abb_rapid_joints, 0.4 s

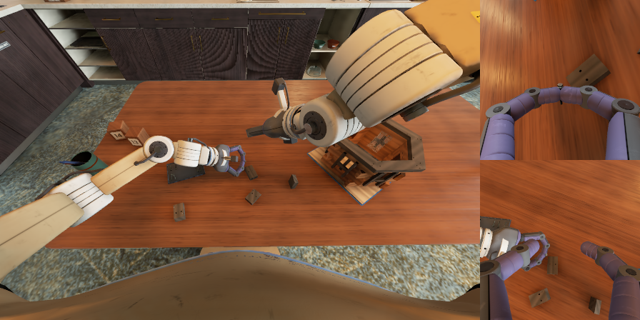R joints 121 13 -104 130 -70 -28 -85, 422 -64 261, 65 27 -71, 39 -92 0, 48, tips 0 -33 146, 0 32 146. L joints 43 20 -57 91 -45 -24 100, 443 -18 62, 32 -70 -64, -85 8 -51, 0, tips 0 7 129, 0 -6 130. Torso joints 476. Base. Head 0 55. Camera 95 0 574, 57 0 -82, 0 -100 0
T_ROB_R: MoveAbsJ [121.0,12.6,-104.2,130.4,-69.9,-27.8,-84.6], vmax, fine, tool0;
T_ROB_R: g_MoveTo 48.4;
T_ROB_R: Set_thumb [0.0,-32.7,145.9];
T_ROB_R: Set_index [0.0,32.3,146.1];
T_ROB_L: MoveAbsJ [43.4,20.4,-56.6,90.7,-45.1,-23.9,99.5], vmax, fine, tool0;
T_ROB_L: g_MoveTo 0.0;
T_ROB_L: Set_thumb [0.0,7.4,129.3];
T_ROB_L: Set_index [0.0,-5.7,130.1];
Set_torso [475.6];
Set_base [0.0,0.0,0.0];
Set_head [0.0,55.1];

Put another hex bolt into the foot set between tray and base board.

T_ROB_R: MoveAbsJ [121.1,12.5,-104.2,130.3,-69.9,-27.8,-84.6], vmax, fine, tool0;
T_ROB_R: g_MoveTo 48.9;
T_ROB_R: Set_thumb [0.0,-32.8,145.9];
T_ROB_R: Set_index [0.0,32.9,146.1];
T_ROB_L: MoveAbsJ [36.5,15.7,-50.7,88.8,-41.5,-24.0,113.8], vmax, fine, tool0;
T_ROB_L: Set_thumb [0.0,3.9,127.1];
T_ROB_L: Set_index [0.0,1.1,125.9];
Set_head [0.1,55.1];
